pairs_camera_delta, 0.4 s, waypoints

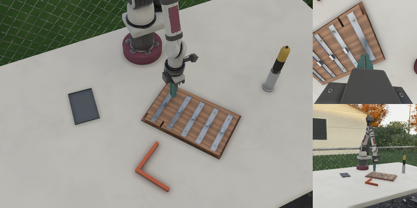R 64 -41 1257, 1 56 83, -48 -73 49, 3. Camera 1071, 0 -56 -83

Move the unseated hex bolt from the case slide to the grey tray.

position x=-163 y=+12 z=-13 rotation rx=+0.1 ry=-0.4 rz=+0.4 grip=+2
